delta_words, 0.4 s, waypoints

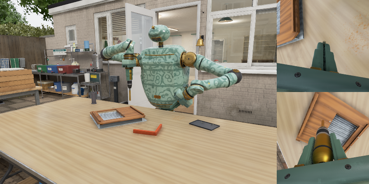R -60 147 1240, -1 100 -1, -42 -1 -91, 30. L 209 329 1173, -59 68 43, 77 63 5, 2. Base. Camera 1182, 0 19 98, 100 2 0

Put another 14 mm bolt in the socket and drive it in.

R right 72 up 18 away 7 tipaway 0 close 13 L left 53 up 8 away 35 tipaway 25 ccw 15 close 2 B500500500
